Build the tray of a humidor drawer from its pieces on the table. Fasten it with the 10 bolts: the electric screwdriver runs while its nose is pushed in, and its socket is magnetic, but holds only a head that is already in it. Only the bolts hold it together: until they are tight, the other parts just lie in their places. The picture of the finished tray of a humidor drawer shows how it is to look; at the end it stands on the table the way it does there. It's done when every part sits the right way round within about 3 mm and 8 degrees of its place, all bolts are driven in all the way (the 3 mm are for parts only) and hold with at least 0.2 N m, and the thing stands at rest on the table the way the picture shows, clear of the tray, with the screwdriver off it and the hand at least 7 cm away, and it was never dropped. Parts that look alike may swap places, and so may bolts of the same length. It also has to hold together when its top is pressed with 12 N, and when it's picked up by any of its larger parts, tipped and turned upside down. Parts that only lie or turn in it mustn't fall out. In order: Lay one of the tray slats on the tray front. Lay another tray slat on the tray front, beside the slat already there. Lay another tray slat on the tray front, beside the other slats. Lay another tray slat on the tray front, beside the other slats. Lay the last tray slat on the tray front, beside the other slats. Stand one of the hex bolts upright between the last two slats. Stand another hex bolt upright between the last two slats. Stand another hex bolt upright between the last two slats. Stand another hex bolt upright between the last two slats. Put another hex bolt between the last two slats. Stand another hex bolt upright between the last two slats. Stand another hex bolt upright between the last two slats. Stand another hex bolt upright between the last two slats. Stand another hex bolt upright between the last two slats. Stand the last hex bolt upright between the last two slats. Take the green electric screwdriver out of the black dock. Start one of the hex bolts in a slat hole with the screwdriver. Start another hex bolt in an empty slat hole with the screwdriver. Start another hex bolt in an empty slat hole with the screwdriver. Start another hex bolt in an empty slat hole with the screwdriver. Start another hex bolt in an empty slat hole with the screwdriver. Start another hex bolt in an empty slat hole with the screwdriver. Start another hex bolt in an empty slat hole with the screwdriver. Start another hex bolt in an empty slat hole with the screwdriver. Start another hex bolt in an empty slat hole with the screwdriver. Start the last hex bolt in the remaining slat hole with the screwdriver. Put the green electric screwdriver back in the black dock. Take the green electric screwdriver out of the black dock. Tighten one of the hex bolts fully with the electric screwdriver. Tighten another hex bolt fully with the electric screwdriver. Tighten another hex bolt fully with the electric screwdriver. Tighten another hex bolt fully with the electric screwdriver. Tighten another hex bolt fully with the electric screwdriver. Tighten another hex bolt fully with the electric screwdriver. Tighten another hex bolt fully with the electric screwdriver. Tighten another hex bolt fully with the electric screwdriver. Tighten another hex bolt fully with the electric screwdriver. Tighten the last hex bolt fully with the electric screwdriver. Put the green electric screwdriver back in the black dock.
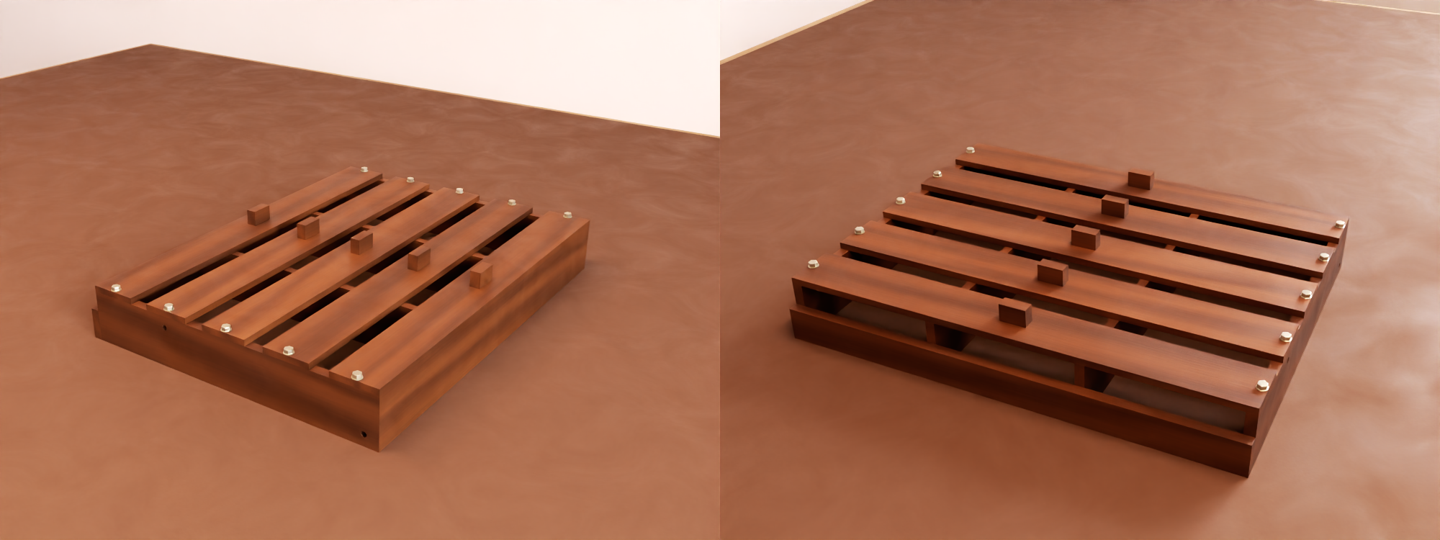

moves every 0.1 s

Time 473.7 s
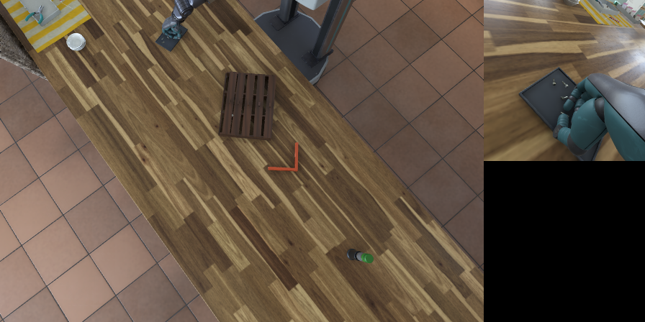C578 R409858487511597479406517530000t518537604i519558603m506536587r491532578l482532570e452796501

Rt500505498i500497499m500498496l502499496
R500502500t500504498m500498496r500499496
Rt500503499i500497499m500498496r500499496l502500496
Rt500498502i500500502m500502504r500501503l499501505
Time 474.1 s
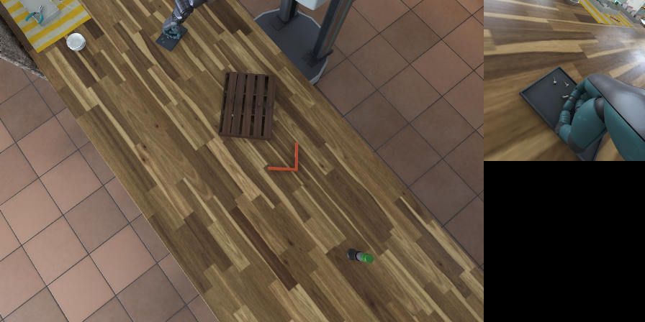C578 R409858487511597479406517530000t518542602i520555602m506534582r492530574l483531565e452797501

R499502500t500496502i500501502
Rt500499501i500499500m500502504r500501503l499501505
Rt500501500i500498499m500499497r500499496l501500498
hold
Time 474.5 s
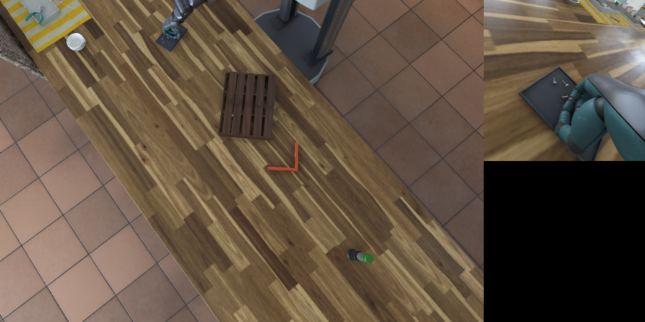C578 R409858487511597479406517530000t518541602i520554602m506535585r492531577l482532569e452797501

Rt500502500i500498499m500498496l502499496
Rt500503500m500498496r500499496l501499496
Rm500499496r500499496
Ri500498500m500499496r500499496l501500497
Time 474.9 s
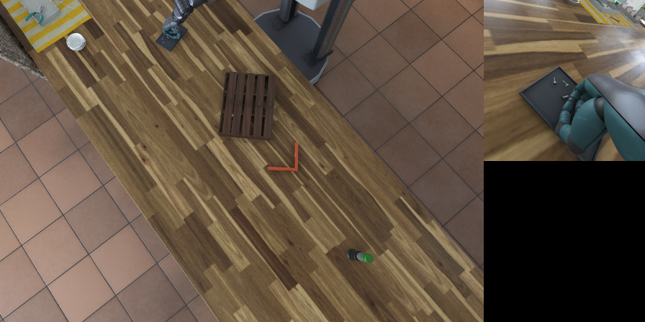C578 R409858487511597479406517530000t518541602i520553601m506533580r492530572l483531564e452797501

Rt500503499i500497499m500499496r500499496l501500497
Rm500499496r500499496l501500497
R499501499i500498499m500499496r500499496l501500497
R499500499m500500497r500500497
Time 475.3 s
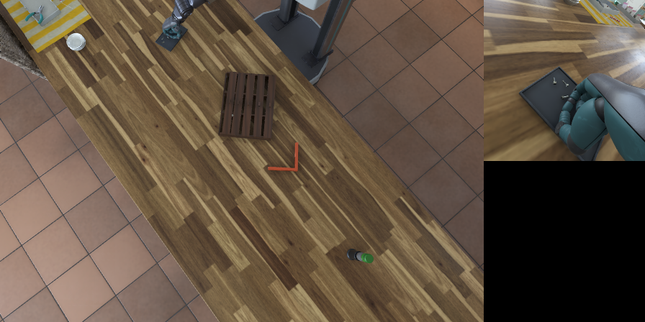C578 R409858487511597479406517530000t518541602i520553602m507532575r492529568l483530560e452797501

R499498499t500502500l501501500
R500495499i500499499m500501500
R500493500l501500502
R499493500m500500501r499501500
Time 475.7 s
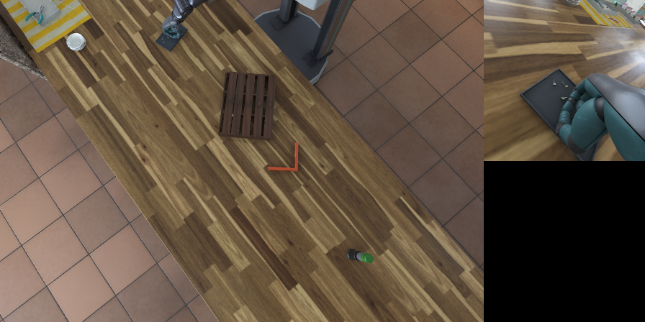C578 R409856487511597479406517530000t518542603i520553602m507533574r492529567l483531559e452795501

R499495500m500500502l500500502
R499498500r499500500l500500502
hold
hold
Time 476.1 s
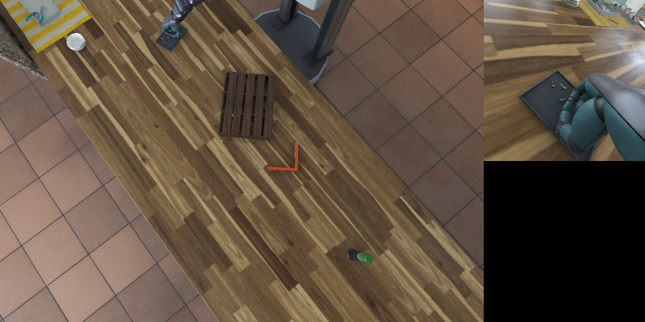C578 R409855487511597479406517530000t518542603i520553602m507533576r492530569l483531561e452794501

hold
Rr500501500
Rm500500501l501500502
hold
Rr500500499
R502499497
R505498493
R508496488501499500500
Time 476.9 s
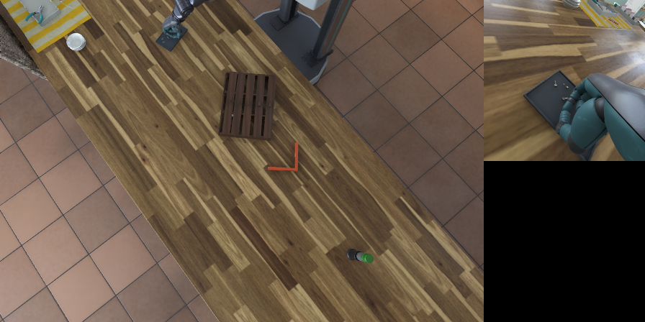C578 R410854485511597479406517530000t518542603i520553602m507533576r492530569l483530562e453794500

R510494484i500498499
R513492479501498499500
R516490475
R521489468501498499500
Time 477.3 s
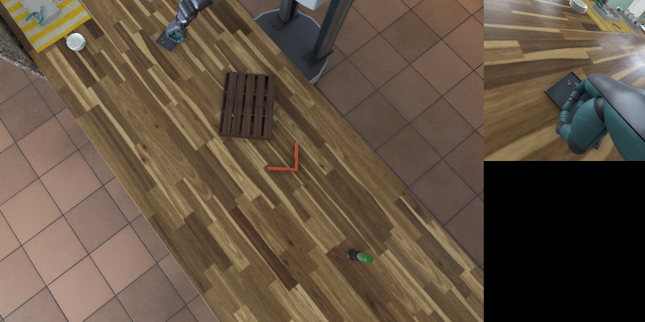C578 R417850476512597481405517528000t518542603i520553602m507533576r492530569l483530562e458790493

R525489464501497499500
R527489461501497499500t501502499
R527489460501497499500
R527490460501497499500
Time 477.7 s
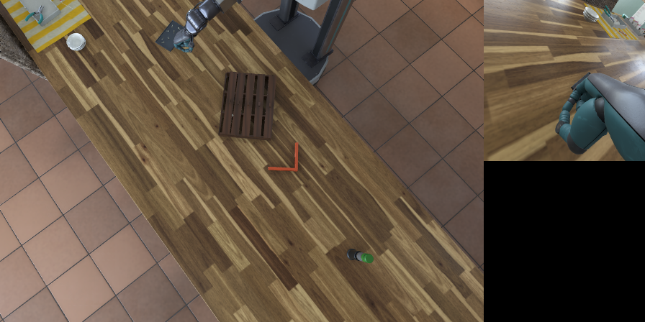C578 R428846459513598484404517524000t518542603i520553602m507533576r492530569l483530562e467786480

R528491458501497499500
R527491457501497499500
R527492457501497499500
R528493456501497499500
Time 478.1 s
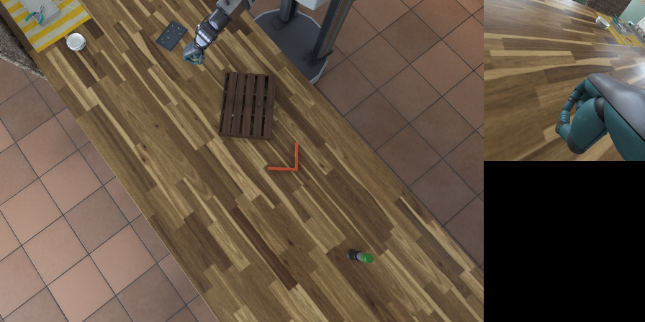C578 R441842441514598487404517521000t518542603i520553602m507533576r492530569l483530562e477783465

R528493455501497499500
R528494456501497499500
R529496456501497499500
R529497457501497499500
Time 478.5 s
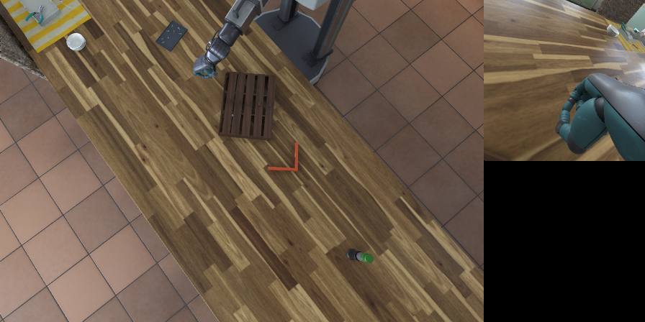C578 R454840422515598490403517517000t518542603i520553602m507533576r492530569l483530562e486781448

R528496458501497499500
R528496457501497499500
R527496456501497499500
R527498458501498499500
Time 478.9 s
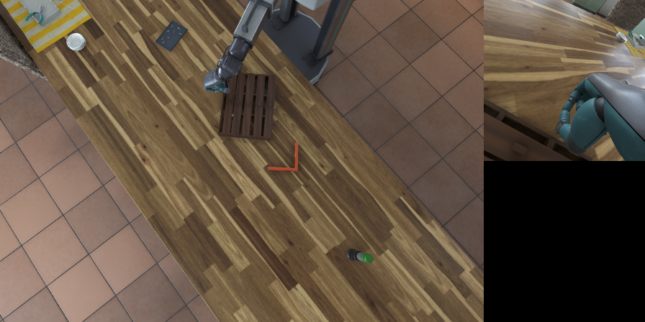C578 R466838404516598493402517514000t518542603i520553602m507533576r492530569l483530562e495780431

R527500459501497499500
R525500459501497499500
R523500461501497499500
R521502466
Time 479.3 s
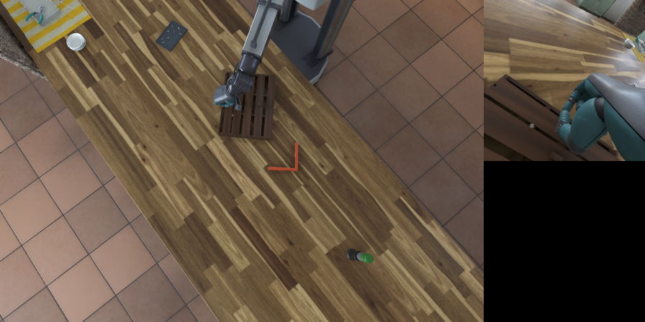C578 R477838387517598495402517510000t518542603i520553602m507533576r492530569l483530562e504780415

R519503471500498499500
R514507479
R509511487500499500500
R505512494
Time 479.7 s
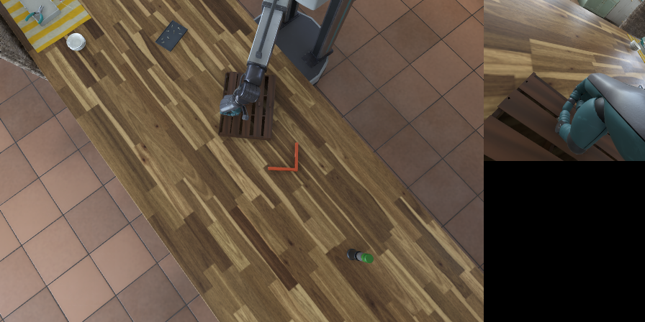C578 R483842379517599496402517509000t518542603i520553602m507533576r492530569l483530562e509783406

R501510498
R498506501
R498502501
hold
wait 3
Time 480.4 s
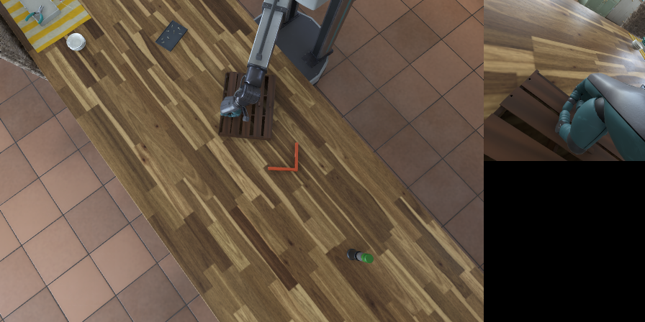C578 R483844379517598496402517509000t518542603i520553602m507533576r492530569l483530562e509785405

hold
Rt499502499
hold
hold
hold
